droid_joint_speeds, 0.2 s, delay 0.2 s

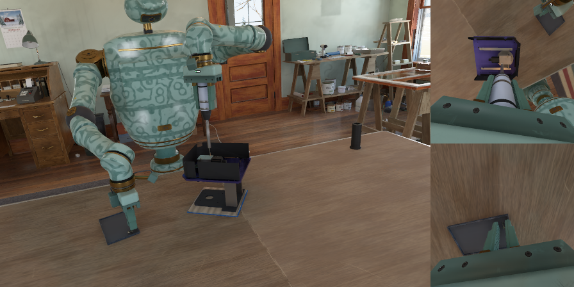R joints 64 13 -65 46 85 -95 -47, 588 -169 32, 0 0 -100, 97 25 0, 14. L joints 104 28 -87 93 136 -117 60, 496 110 330, 1 -2 -100, -70 -71 1, 36. Torso joints 343. Base. Camera 1404 -89 537, -91 22 -34, 27 96 -9

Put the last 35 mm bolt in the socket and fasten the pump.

[0.00, 0.00, 0.00, 0.01, 0.00, 0.00, 0.01, 0.88, -0.09, 0.02, -0.01, 0.04, -0.12, 0.07, -0.03, 0.76, 0.000, 0.000, 0.000, 0.00]
